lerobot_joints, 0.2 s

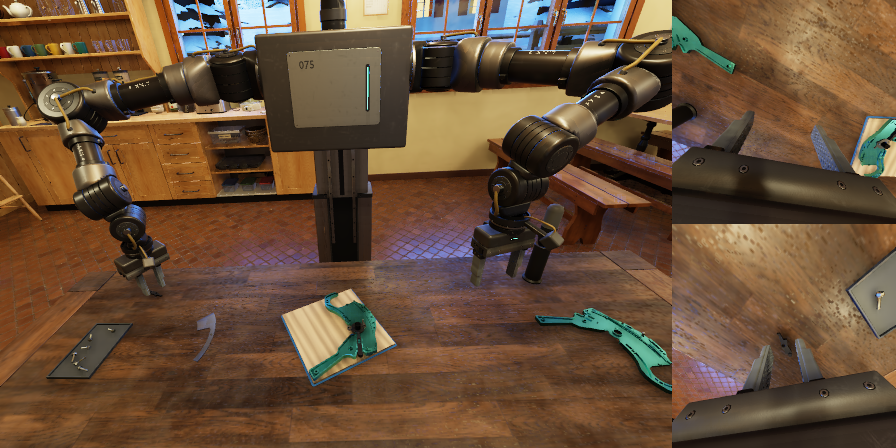R joints 74 75 -124 109 -47 -21 -121, 287 -527 35, -4 -8 -100, 86 -52 1, 32. L joints 90 52 -117 124 -67 -15 -4, 392 335 143, 0 0 -100, 29 -96 0, 80. Torso joints 812. Base. Camera 913 33 572, -87 -5 -49, -3 100 -5
{"right_j1.pos": 74.1, "right_j2.pos": 75.4, "right_j3.pos": -124.2, "right_j4.pos": 108.9, "right_j5.pos": -46.9, "right_j6.pos": -21.3, "right_j7.pos": -120.6, "right_grip.pos": 29, "left_j1.pos": 89.7, "left_j2.pos": 51.6, "left_j3.pos": -117.0, "left_j4.pos": 123.7, "left_j5.pos": -67.4, "left_j6.pos": -15.0, "left_j7.pos": -3.8, "left_grip.pos": 73, "t1.pos": 812.0, "forward.pos": 0.0, "left.pos": 0.0, "turn_left.pos": 0.0}

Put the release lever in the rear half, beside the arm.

{"right_j1.pos": 71.9, "right_j2.pos": 74.1, "right_j3.pos": -124.5, "right_j4.pos": 106.8, "right_j5.pos": -44.3, "right_j6.pos": -21.1, "right_j7.pos": -120.9, "right_grip.pos": 28, "left_j1.pos": 89.7, "left_j2.pos": 51.6, "left_j3.pos": -117.0, "left_j4.pos": 123.6, "left_j5.pos": -67.4, "left_j6.pos": -14.9, "left_j7.pos": -3.9, "left_grip.pos": 73, "t1.pos": 812.0, "forward.pos": 0.0, "left.pos": 0.0, "turn_left.pos": 0.0}
